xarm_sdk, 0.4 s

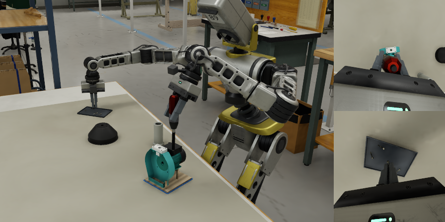R 372 -603 45, -1 0 -100, -86 51 0, 3. L 524 117 259, 48 -12 -87, -26 -97 -1, 30. Base. Camera 1278 920 724, -62 -68 -38, -74 67 1
right.set_servo_cartesian([372.2, -602.7, 44.5, 179.8, -0.3, -120.7])
right.set_gripper_position(20)
left.set_servo_cartesian([524.4, 116.7, 259.0, -179.4, -29.6, -15.5])
left.set_gripper_position(233)
base.move(0.0, 0.0, 0.0)

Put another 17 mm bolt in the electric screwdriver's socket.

right.set_gripper_position(44)
left.set_servo_cartesian([524.4, 116.8, 264.0, -179.5, -29.6, -15.4])
left.set_gripper_position(0)
base.move(-0.2, 0.0, 0.0)
